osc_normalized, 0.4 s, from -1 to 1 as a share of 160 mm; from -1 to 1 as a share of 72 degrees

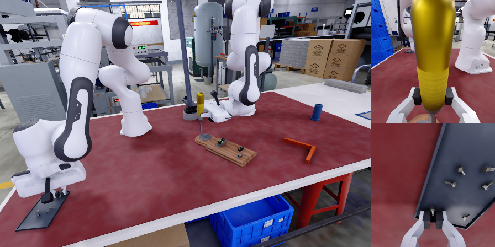R 481 -653 15, 0 0 -100, 13 -99 0, 8. L 287 -28 149, 0 -100 1, -100 0 0, 33. Camera 1099 -320 519, -87 22 -44, 28 96 -6

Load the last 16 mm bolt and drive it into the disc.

[-0.002, -0.005, -0.005, 0.000, 0.000, 0.000, 1.00, 0.000, 0.000, 0.000, 0.000, 0.000, 0.000, 1.00]
